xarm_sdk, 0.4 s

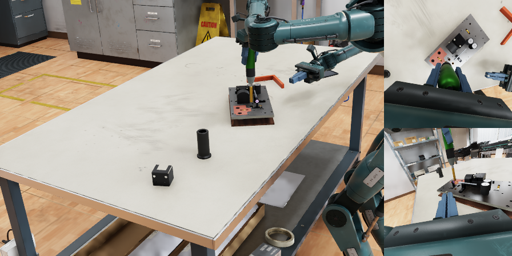R 404 -66 106, 33 94 -11, 94 -34 0, 2. L 507 104 228, 22 -12 -97, -44 -90 1, 34. Base. Camera -280 1661 776, 51 -75 -42, -84 -53 -7
right.set_servo_cartesian([403.8, -66.0, 106.2, 179.3, -83.5, 71.1])
right.set_gripper_position(12)
left.set_servo_cartesian([506.7, 104.5, 227.7, 179.5, -14.6, -25.9])
left.set_gripper_position(263)
base.move(0.0, 0.0, 0.0)

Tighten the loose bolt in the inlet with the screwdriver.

right.set_servo_cartesian([403.9, -66.0, 106.1, 179.0, -83.5, 71.4])
right.set_gripper_position(0)
left.set_servo_cartesian([505.5, 104.4, 218.8, 179.7, -14.6, -25.9])
left.set_gripper_position(0)
base.move(0.0, -0.1, 0.0)
